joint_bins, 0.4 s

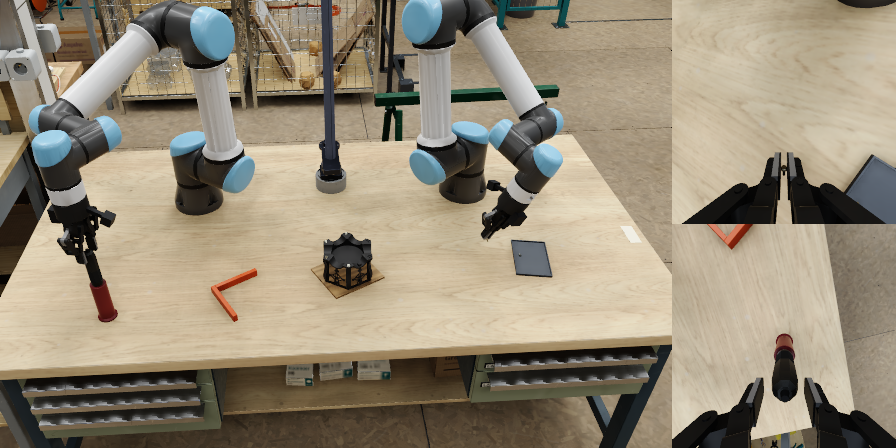R joints -36 4 105 109 90 -112, 546 -600 220, 0 1 -100, 97 -25 0, 44. L joints -36 -9 139 110 78 -17, 369 419 76, -14 -36 -92, -38 88 -29, 6. Camera 1720 -78 1168, -79 4 -61, 6 100 -1

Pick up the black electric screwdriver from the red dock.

128 132 136 140 128 128 131 155 143 114 94 89 187 11
